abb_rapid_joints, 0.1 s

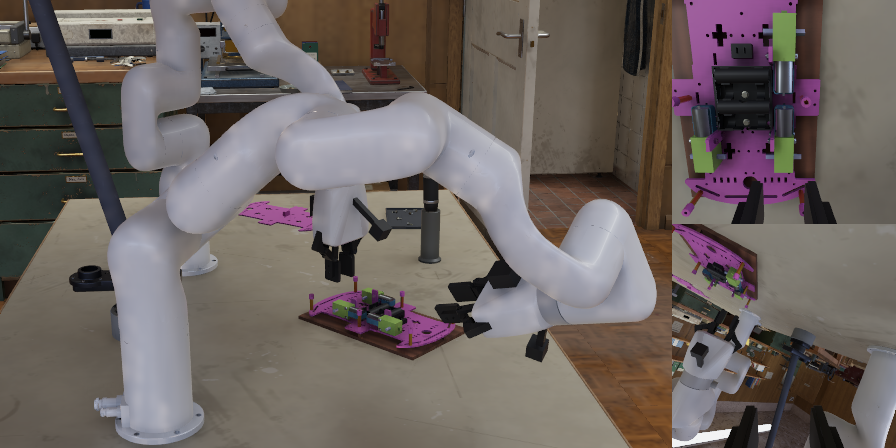R joints -18 47 -1 74 31 125 1, 487 -341 176, -67 68 -31, -55 -73 -42, 36. L joints 47 2 1 136 0 41 0, 348 13 109, 0 -1 -100, -73 -68 0, 28. Camera 207 -1636 709, 8 95 -30, 100 -8 0
T_ROB_R: MoveAbsJ [-18.1,47.4,-1.1,74.1,31.4,125.0,1.2], vmax, fine, tool0;
T_ROB_R: g_MoveTo 36.0;
T_ROB_L: MoveAbsJ [46.8,2.3,1.0,135.9,0.1,41.3,0.5], vmax, fine, tool0;
T_ROB_L: g_MoveTo 28.3;

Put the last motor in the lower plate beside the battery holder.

T_ROB_R: MoveAbsJ [-18.8,41.4,-4.2,78.6,25.2,120.4,-1.5], vmax, fine, tool0;
T_ROB_L: MoveAbsJ [46.8,2.2,1.0,135.9,0.0,41.3,0.6], vmax, fine, tool0;
